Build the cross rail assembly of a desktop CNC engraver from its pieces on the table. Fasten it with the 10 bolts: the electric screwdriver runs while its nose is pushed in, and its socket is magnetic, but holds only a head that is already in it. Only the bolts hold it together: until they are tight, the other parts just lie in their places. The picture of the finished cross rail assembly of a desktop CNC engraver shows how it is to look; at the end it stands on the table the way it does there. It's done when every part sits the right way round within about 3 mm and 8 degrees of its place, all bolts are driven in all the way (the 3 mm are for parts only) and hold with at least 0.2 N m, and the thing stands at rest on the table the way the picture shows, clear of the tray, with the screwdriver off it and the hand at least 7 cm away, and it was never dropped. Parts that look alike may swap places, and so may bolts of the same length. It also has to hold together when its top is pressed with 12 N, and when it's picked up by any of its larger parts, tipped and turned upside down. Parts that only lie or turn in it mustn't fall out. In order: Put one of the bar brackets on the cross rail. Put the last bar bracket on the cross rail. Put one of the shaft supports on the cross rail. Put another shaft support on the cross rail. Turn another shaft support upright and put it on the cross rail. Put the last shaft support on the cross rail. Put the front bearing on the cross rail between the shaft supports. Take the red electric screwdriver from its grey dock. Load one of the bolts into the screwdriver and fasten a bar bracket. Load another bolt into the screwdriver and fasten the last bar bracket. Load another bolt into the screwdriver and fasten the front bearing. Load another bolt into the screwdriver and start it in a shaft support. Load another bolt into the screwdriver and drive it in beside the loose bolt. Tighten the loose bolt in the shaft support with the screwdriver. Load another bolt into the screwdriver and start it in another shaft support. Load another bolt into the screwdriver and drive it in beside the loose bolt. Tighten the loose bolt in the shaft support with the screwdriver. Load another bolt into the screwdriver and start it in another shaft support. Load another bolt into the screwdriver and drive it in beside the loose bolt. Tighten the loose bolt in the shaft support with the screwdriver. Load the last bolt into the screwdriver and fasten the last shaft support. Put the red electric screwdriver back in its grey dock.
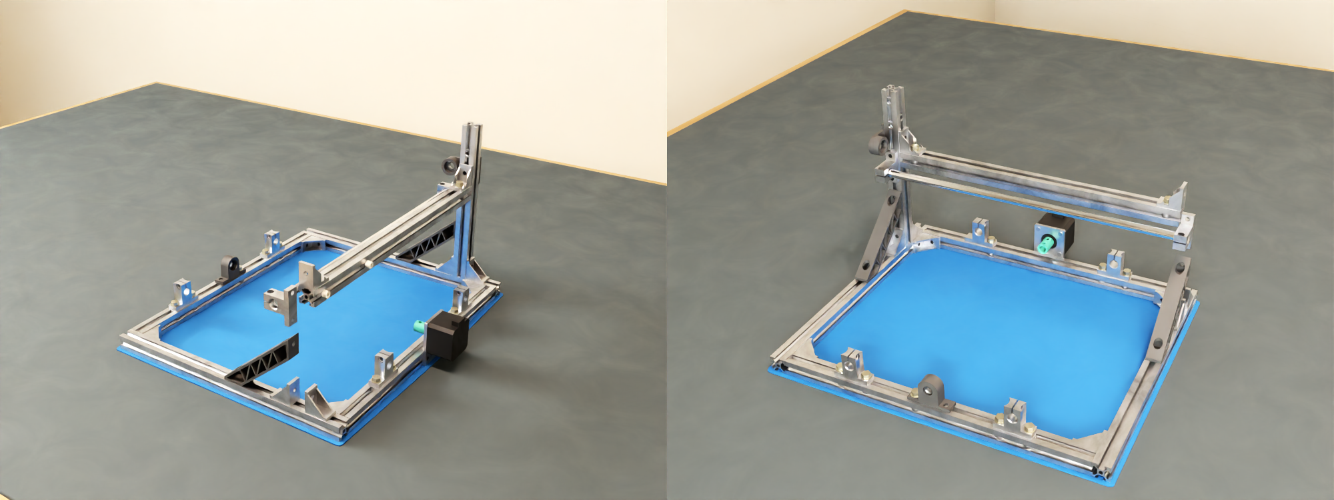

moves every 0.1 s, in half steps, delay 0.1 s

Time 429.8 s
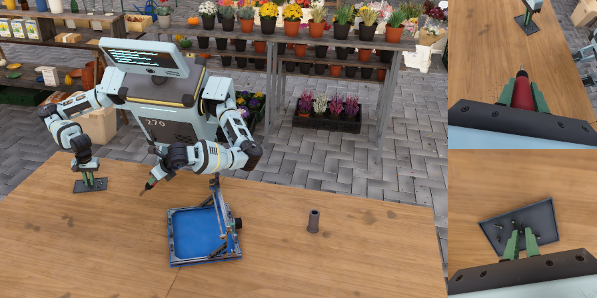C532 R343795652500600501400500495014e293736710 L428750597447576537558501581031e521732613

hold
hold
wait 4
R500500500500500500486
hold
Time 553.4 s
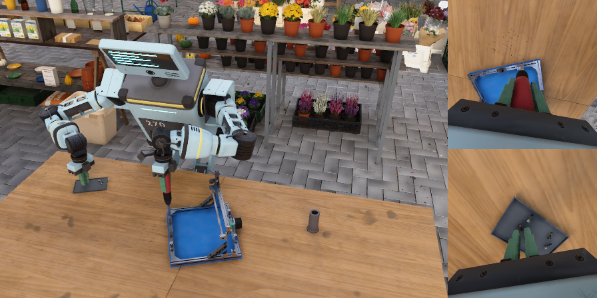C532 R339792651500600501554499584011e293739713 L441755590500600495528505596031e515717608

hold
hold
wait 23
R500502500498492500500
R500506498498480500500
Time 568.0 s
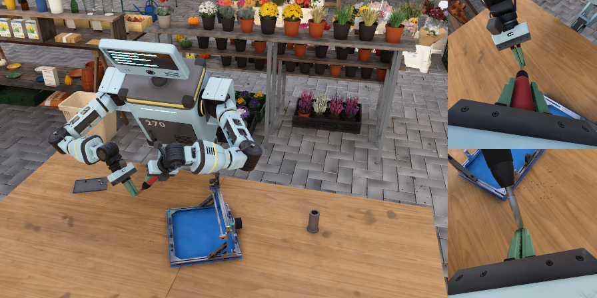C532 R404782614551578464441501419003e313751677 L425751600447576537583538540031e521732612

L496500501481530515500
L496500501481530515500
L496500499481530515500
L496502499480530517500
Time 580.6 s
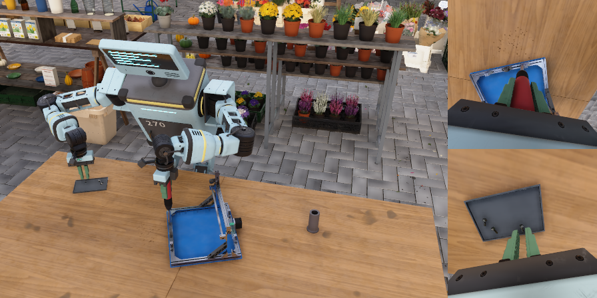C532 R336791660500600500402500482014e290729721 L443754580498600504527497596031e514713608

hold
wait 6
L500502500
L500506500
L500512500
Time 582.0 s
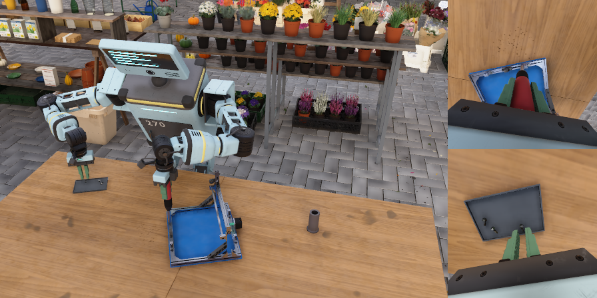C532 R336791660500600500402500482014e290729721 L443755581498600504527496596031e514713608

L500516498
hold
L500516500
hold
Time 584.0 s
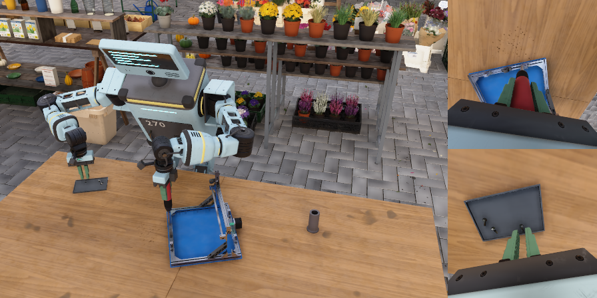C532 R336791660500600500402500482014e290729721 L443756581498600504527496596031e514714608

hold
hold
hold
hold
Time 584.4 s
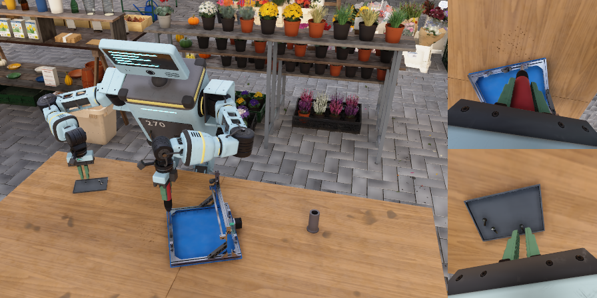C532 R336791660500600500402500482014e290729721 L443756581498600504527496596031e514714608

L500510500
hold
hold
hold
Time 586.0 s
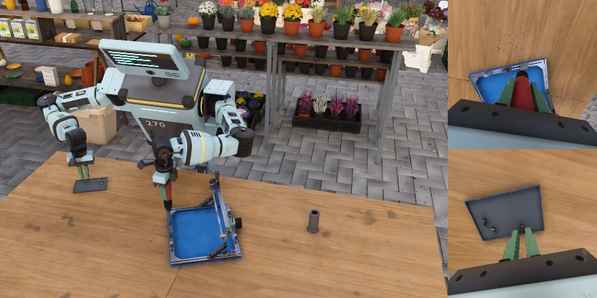C532 R336791660500600500402500482014e290729721 L443755580498600505527496596031e514713607

L498462500
L498460508
L499476526494500499500
L498488540488500500500
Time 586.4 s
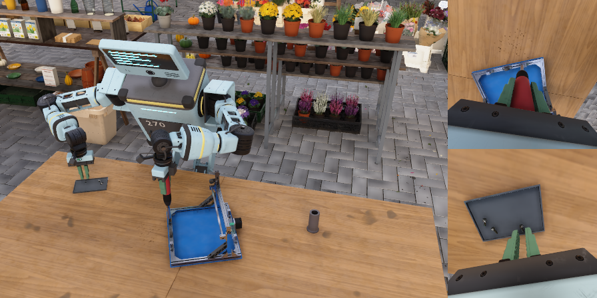C532 R336791660500600500402500482014e290729721 L442749583499600503527498596031e514710608

L495496546488500500500
L494500540490500498500
L496506520
L499506504
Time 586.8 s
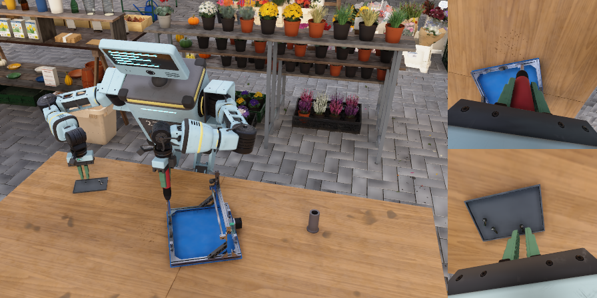C532 R336791660500600500402500482014e290729721 L441749590499600495527505596031e516710608

hold
hold
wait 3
L500500500
L500506500e502496500
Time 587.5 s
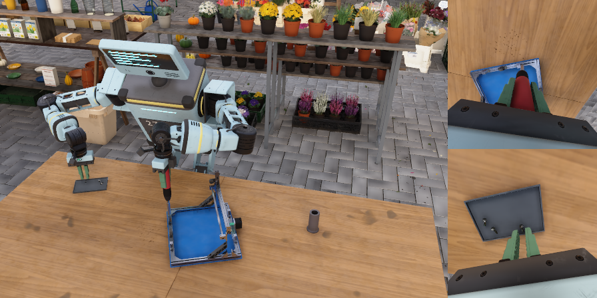C532 R336791660500600500402500482014e290729721 L441750590499600496527504596031e516711608

L500510500
L500510500
L498508500
L498510500
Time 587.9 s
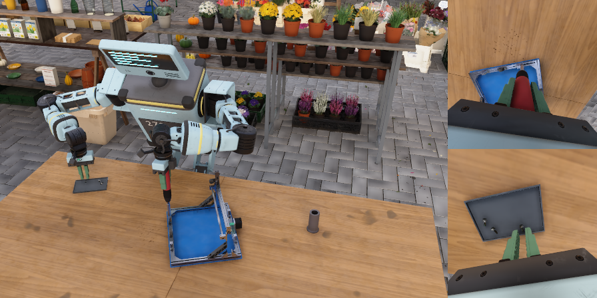C532 R336791660500600500402500482014e290729721 L441752590499600496527504596031e516711608

L498510500
L500510500
L502508500
L500498500
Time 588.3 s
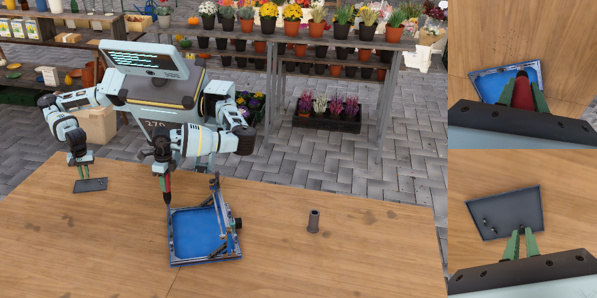C532 R336791660500600500402500482014e290729721 L441754590499600496527504596031e516712608

hold
hold
hold
hold
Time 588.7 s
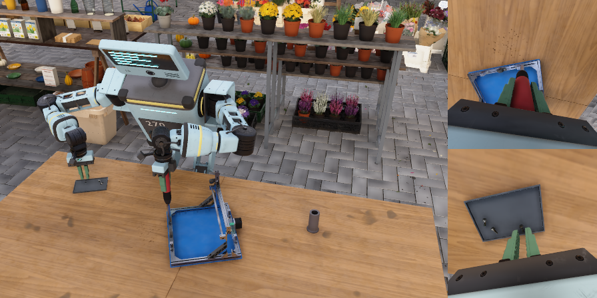C532 R336791660500600500402500482014e290729721 L441754590499600496527504596031e516712608

hold
hold
L500500500
L500508500
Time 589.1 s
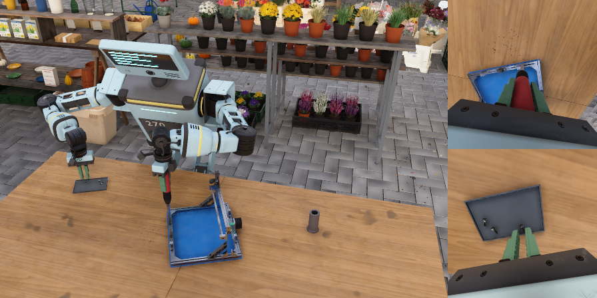C532 R336791660500600500402500482014e290729721 L441754590499600496527504596031e516712608

L500512500
L500514500
L500514500
L500512498
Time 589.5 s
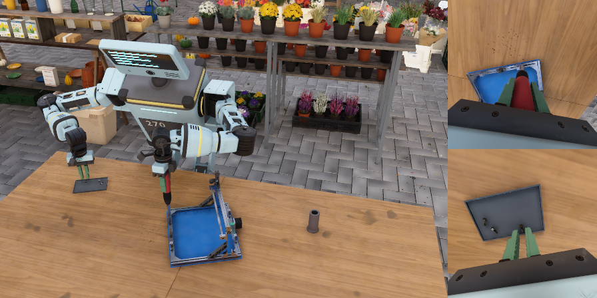C532 R336791660500600500402500482014e290729721 L441755590500600496527504596031e516713608

L500508498
L500504498
L500500500
hold
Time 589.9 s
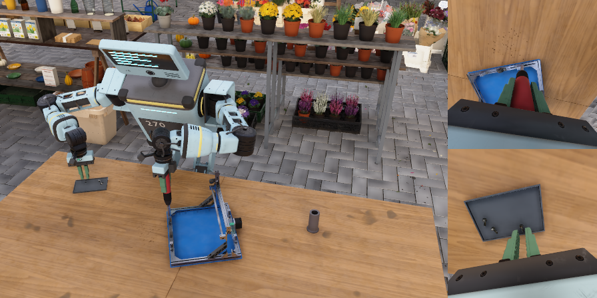C532 R336791660500600500402500482014e290729721 L441755590500600496527504596031e516713608

hold
hold
hold
hold
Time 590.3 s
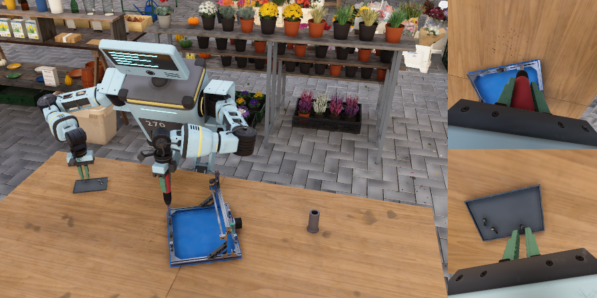C532 R336791660500600500402500482014e290729721 L441755590500600495527504596031e516713608

L500504500
L500510502
L500516502
L500518500
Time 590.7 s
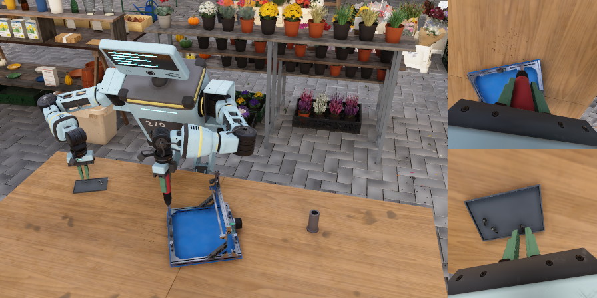C532 R336791660500600500402500482014e290729721 L441756590500600495527505596031e516713608

L500516500
hold
hold
hold
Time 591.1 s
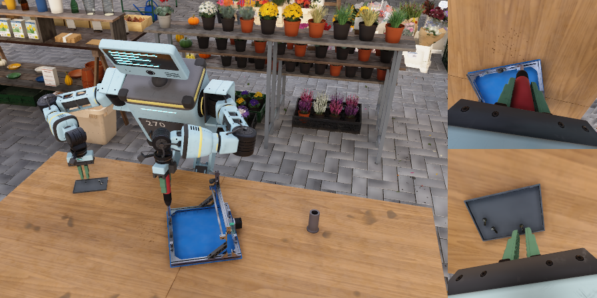C532 R336791660500600500402500482014e290729721 L441756590500600495527505596031e516713608

hold
hold
hold
hold
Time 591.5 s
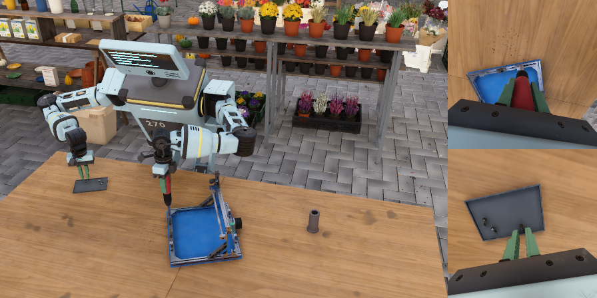C532 R336791660500600500402500482014e290729721 L441756590500600495527505596031e516713608

hold
hold
hold
hold
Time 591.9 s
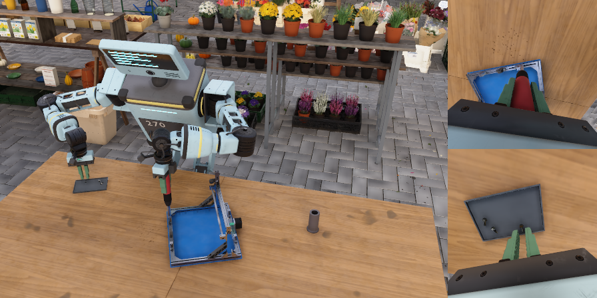C532 R336791660500600500402500482014e290729721 L441756590500600495527505596031e516713608

hold
hold
hold
hold
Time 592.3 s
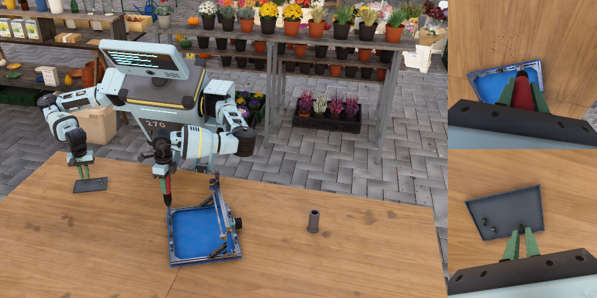C532 R336791660500600500402500482014e290729721 L441757590500600495527505596031e516713608

hold
hold
hold
hold
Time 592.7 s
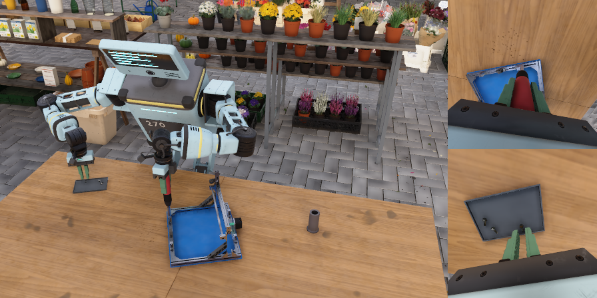C532 R336791660500600500402500482014e290729721 L441757590500600495526505596031e516714608

hold
hold
hold
hold
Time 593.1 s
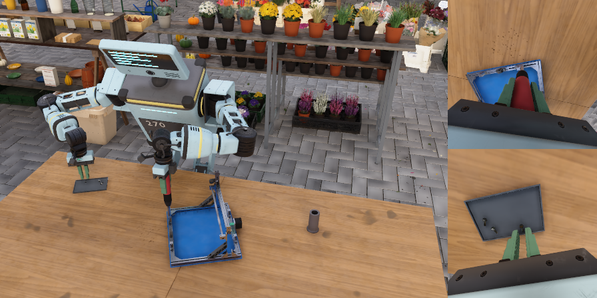C532 R336791660500600500402500482014e290729721 L441757590500600495527505596031e516714608

R500502498500498500500
R500506498502494500500
R500508498502494500500
R500508498
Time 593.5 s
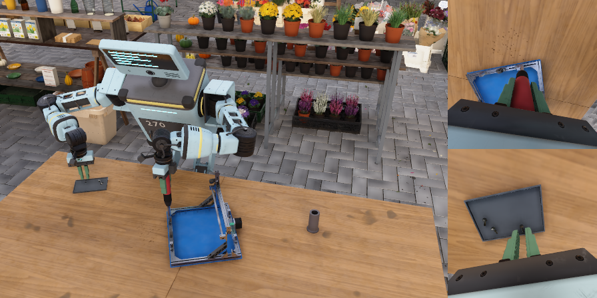C532 R337792660500600501402500479014e290730720 L441757590500600495527505596031e516714608

R500508498500498500500
R500510500
R498510500
R498508500
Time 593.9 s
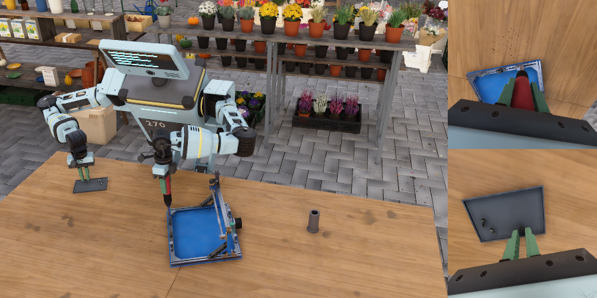C532 R337794660500600501402500478014e290730720 L441757590500600495527505596031e516714608

R500506500
hold
hold
hold
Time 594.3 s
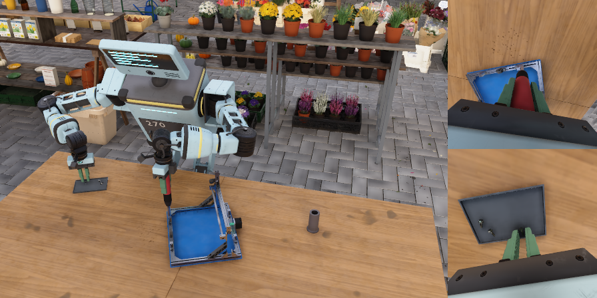C532 R336794660500600501402500478014e290731720 L441757590500600495527505596031e516714608

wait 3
R500502498500500500486
hold
hold
R500500500
hold
R498500498
R497500493
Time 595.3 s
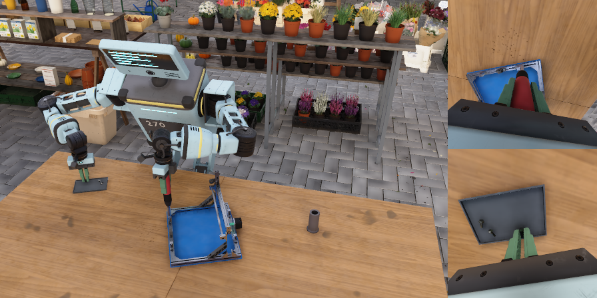C532 R336795659500600501402500478008e290731720 L441757590500600495527505596031e516714608

R496498489
R496498489
R497500493
R500500498500500500515
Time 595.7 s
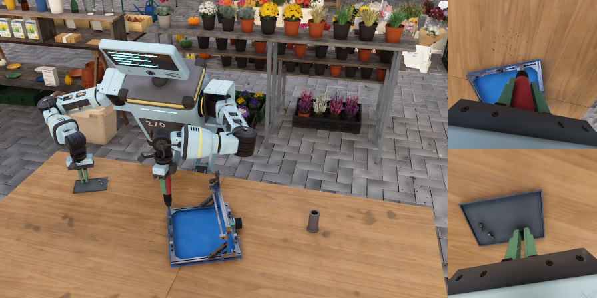C532 R336794658500600501402500478008e290731719 L441757590500600495527505596031e516714608

R500500498500500500505
hold
hold
R500500500
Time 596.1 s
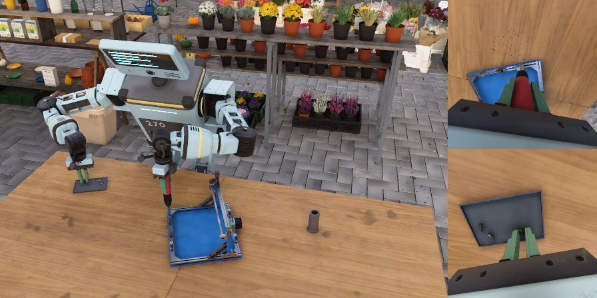C532 R336794658500600501402500478013e290731719 L441757590500600495527505596031e516714608

R500494502
R499488504
R499486504
R497490504
R498494502
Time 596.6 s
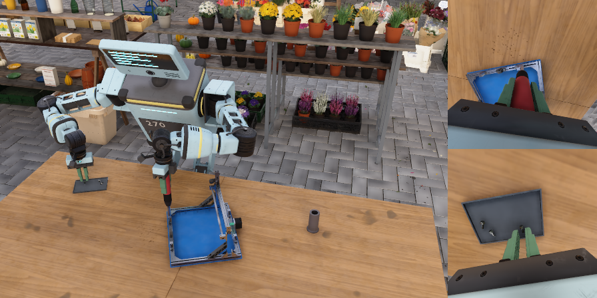C532 R336792659500600501402500478013e290730720 L441757590500600495527505596031e516714608

hold
R500500500
hold
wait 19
R500502500500500500503
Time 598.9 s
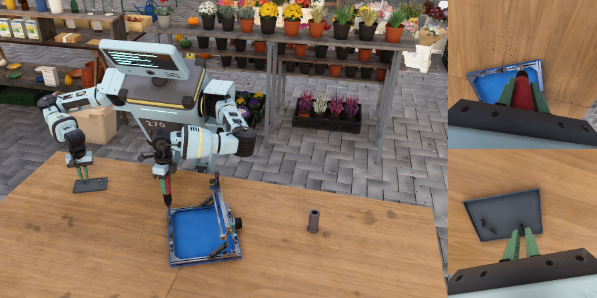C532 R336791659500600501402500478013e290730720 L441757590500600495527505596031e516714608

R500504500
R500508500500500500496
R500510500
R500510500
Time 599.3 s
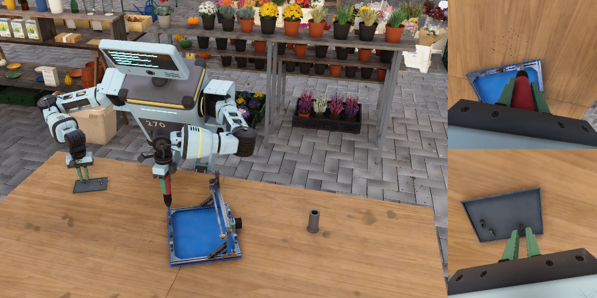C532 R336793659500600501402500478011e290730720 L441757590500600495527505596031e516714608

R500510500
R500510500
R500510500
R500510500
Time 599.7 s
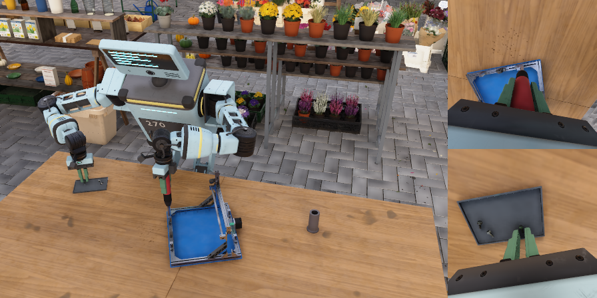C532 R336795659500600501402500478011e290731720 L441757590500600495527505596031e516714608

R500510500
R500508500
R500500500 L500498500500500500500
hold
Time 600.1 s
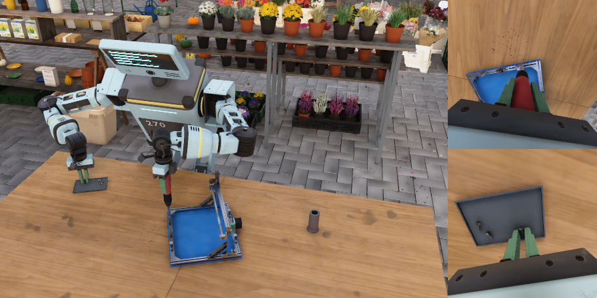C532 R336796659500600501402500478011e290731720 L441756590500600495527505596031e516713608

hold
hold
L500504498
hold
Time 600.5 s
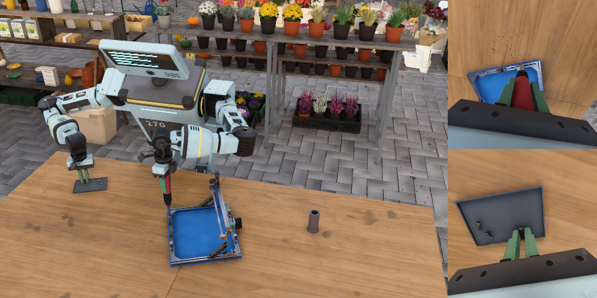C532 R336796659500600501402500478011e290731720 L441756590500600495527505596031e516713608

hold
R500500498
R500500498500500500489
hold
hold
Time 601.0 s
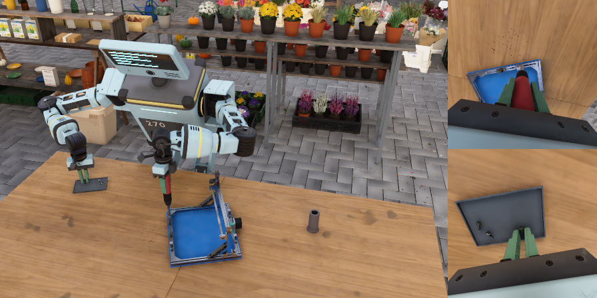C532 R336796659500600501402500478003e290731720 L441756590500600495527505596031e516713608

hold
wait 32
R500496500
R505480495 L500492500
R513462488498498500500 L500478500
